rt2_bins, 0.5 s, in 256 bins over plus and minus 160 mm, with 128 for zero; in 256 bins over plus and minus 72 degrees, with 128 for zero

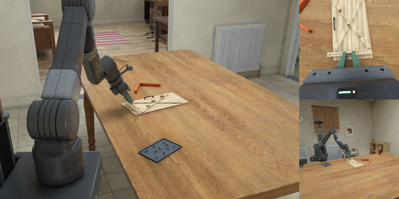R 243 612 810, 44 27 -85, 49 -87 -3, 17. Base. Camera 311 -816 1420, 2 92 -39, 100 -2 0

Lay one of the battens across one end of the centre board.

0 131 125 122 134 113 127 232 128 128 128
